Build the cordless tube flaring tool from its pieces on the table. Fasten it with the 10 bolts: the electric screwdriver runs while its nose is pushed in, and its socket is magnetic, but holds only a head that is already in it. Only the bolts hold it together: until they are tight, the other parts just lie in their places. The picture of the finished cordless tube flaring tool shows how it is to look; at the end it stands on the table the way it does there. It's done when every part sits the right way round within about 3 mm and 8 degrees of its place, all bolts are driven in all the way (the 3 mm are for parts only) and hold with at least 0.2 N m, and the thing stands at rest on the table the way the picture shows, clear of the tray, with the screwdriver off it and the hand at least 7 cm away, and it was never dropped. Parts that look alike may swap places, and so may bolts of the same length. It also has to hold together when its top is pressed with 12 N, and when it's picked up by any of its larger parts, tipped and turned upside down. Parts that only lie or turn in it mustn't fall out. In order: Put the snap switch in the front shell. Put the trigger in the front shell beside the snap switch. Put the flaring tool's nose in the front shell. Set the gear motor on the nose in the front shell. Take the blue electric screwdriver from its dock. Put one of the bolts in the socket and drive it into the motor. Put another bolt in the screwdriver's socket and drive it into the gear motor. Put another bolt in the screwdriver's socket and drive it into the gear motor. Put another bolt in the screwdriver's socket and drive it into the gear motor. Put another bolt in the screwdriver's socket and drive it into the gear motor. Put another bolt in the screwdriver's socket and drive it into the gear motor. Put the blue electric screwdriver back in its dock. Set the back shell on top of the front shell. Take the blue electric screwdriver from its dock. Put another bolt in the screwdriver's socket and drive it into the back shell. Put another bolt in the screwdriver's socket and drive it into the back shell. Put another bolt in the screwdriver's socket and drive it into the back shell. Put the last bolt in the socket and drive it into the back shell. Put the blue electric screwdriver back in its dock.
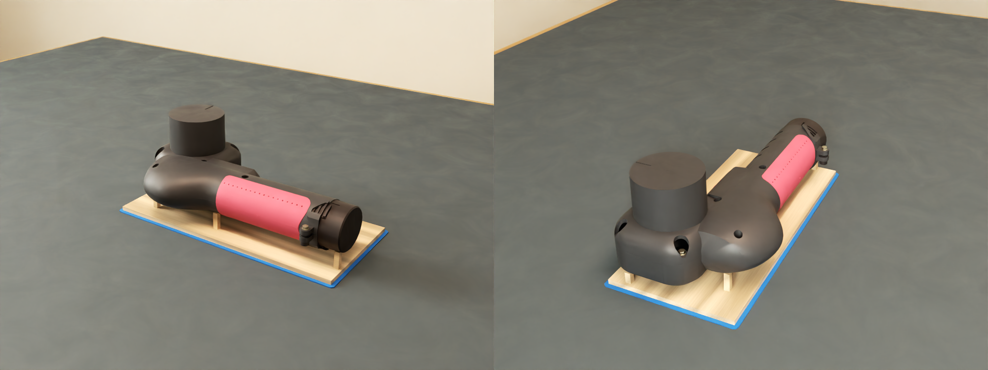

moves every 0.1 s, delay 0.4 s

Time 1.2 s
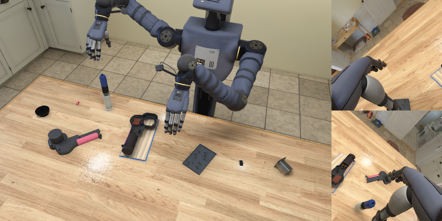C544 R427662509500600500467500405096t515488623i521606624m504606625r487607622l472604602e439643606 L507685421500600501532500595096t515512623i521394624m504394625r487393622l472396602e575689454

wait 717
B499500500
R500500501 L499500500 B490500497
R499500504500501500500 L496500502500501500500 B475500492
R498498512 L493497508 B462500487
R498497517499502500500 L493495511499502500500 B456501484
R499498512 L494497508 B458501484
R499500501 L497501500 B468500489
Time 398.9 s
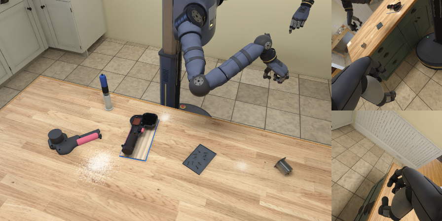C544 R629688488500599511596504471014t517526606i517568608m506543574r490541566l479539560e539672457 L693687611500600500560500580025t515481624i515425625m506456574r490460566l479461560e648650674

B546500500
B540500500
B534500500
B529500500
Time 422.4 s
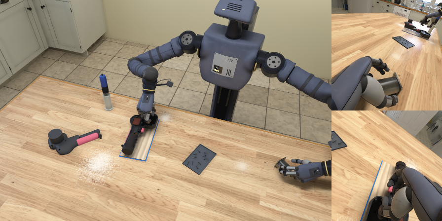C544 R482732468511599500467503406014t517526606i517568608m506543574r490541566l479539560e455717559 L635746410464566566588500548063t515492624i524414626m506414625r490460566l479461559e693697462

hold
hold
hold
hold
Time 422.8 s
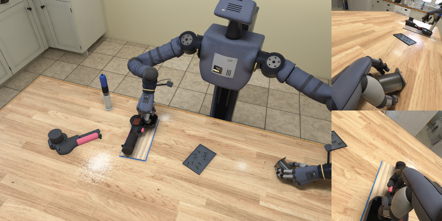C544 R482732468511599500467503406014t517526606i517568608m506543574r490541566l479539560e455717559 L634751410464566566588500548063t515492624i524414626m506414625r490460566l479461559e693697461

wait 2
Lt500495500i500504500m500504500
Lt500494500m500505500
Li500505500m500505500
Lt500496500i500505500m500505500
Lt500496500i500505500m500505500
Lt500496500i500505500m500505500
Lt500496500i500506500m500505500
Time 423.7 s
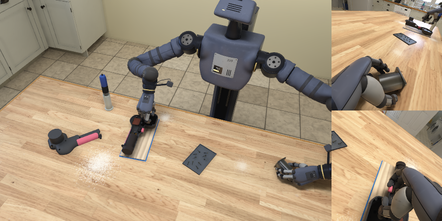C544 R482732468511599500467503406014t517526606i517568608m506543574r490541566l479539560e455717559 L634751410464566566588500548055t515488624i524418626m506418625r490460566l479461559e693697461

Lt500496500i500506500m500505500
Lt500496500i500501500m500505500
Lt500501500m500505500
Lt500495499i499505499m500502499
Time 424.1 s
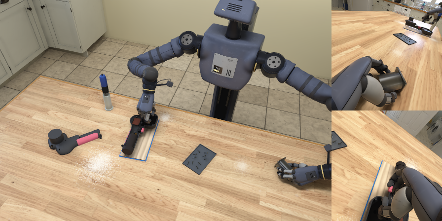C544 R482732468511599500467503406014t517526606i517568608m506543574r490541566l479539560e455717559 L634751410464566566588500548044t515483624i524424626m506424625r490460566l479461559e693697461

Lt501483497i499512498m500507498r500500498l500500498
Lt502470492i498517496m500512495r500500497
Lt503467490i498518496m500515495l501500497
Lt503467490i498519496m499515495r500500497
Li498519495r500500497l501499498
Ll500500498
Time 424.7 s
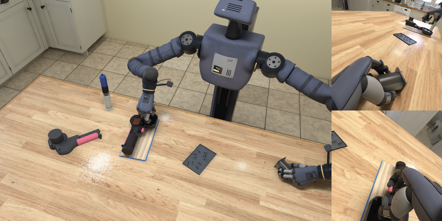C544 R482732468511599500467503406014t517526606i517568608m506543574r490541566l479539560e455717559 L634751410464566566588500548038t515481624i524426626m506428625r490460565l479461558e693697461

L500500500r500500497l500500498
Ll500500498
Lr500499497l500500498
Ll500499498
hold
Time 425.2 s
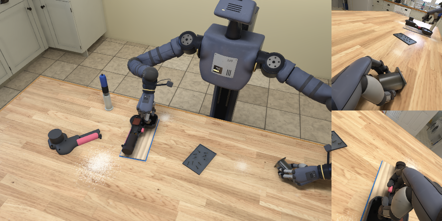C544 R482732468511599500467503406014t517526606i517568608m506543574r490541566l479539560e455717559 L634751410464566566588500548037t515480624i524427625m505429625r490460560l479460554e693697461

Lr499499498l500499499
Ll500499499
Lr499499499
Lr500499499l500499499
hold
hold
Lr500499500
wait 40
R499498501 L500496500
R497496501499500501500 L500490500
R494492502497500502500 L495482502498501500500t503467489
R490488505496500503500 L486477507496504499500m501515495
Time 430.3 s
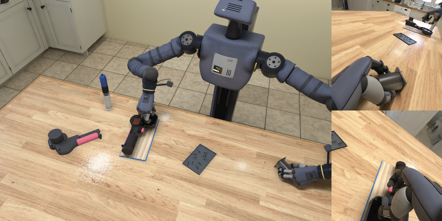C544 R482732468511599500467503406014t517526606i517568608m506543574r490541566l479539560e455717559 L634751410464566566588500548037t515480624i524427625m505429625r490457556l478458551e693697461

R487485507495500504500 L474477512493509498500t506467490
R485482508494499504500e494486517 L462483518489513497500
R484479509494499505500 L455489521487515497500t508467489
R482476509493500506500 L452491522487515497500
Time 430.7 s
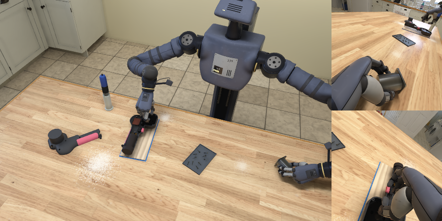C544 R480730468509600497467500406014t517526606i517568608m506543574r490541566l479539560e455716560 L633747411465567566588500547037t512480624i523427625m505429625r490457556l478458551e694696462

R481476509492500506500 L452491521487515497500
R482478510492500505500 L453492522487515498500i498518496e484503485
R484481508493500504500 L453491522486515499500m499515494
R485483506495499504500 L453490522486515500500t507467489
